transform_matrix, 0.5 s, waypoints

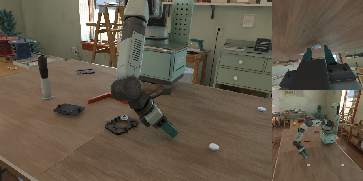R 426 265 28, -50 50 -71, -71 -71 0, 43. Camera 1023 478 414, -80 -48 -37, -52 85 3
matrix: 0.502 -0.706 -0.499 0.426 -0.498 -0.708 0.501 0.265 -0.708 -0.003 -0.707 0.028; gripper: 0.043

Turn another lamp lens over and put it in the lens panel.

matrix: 0.502 -0.707 -0.499 0.426 -0.498 -0.707 0.502 0.266 -0.707 -0.003 -0.707 0.019
